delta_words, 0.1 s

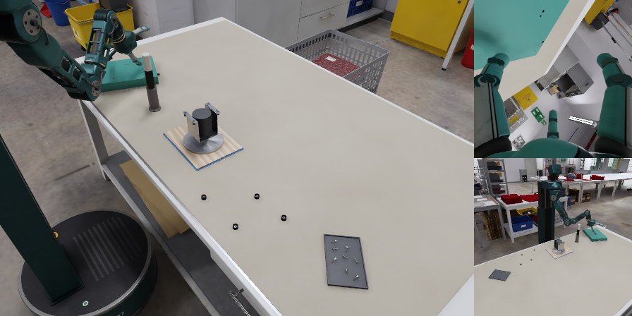R -430 667 1461, 7 47 88, -25 -85 47, 148, tips 0 -84 152, 73 42 152, -73 42 152. Base. Camera 813, 0 67 74, 100 -1 0

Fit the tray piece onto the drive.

R left 3 down 5 near 4 tipnear 3 ccw 7 tipright 6t500500500i500500500m500500500
